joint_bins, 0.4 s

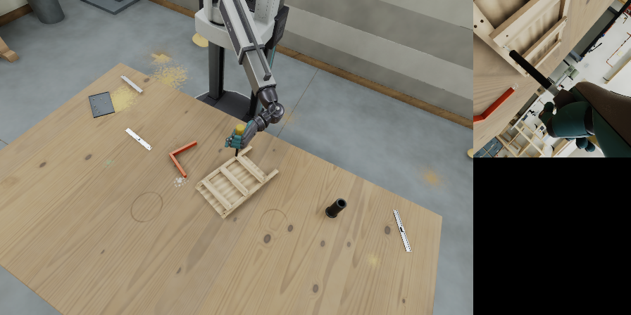R joints -51 72 147 -83 -74 11, 609 338 151, 45 -89 -10, 87 46 -18, 0, tips 36 65 102, 19 31 74, 5 29 74, -8 26 68, -20 28 67. Torso joints 660. Base. Camera 1124 621 943, -50 -21 -84, -49 87 7

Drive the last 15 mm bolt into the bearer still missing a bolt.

128 127 130 128 128 129 0 128 128 128 128 128 128 128 128 128 127 128 128 128 128 128 128 128 128 128
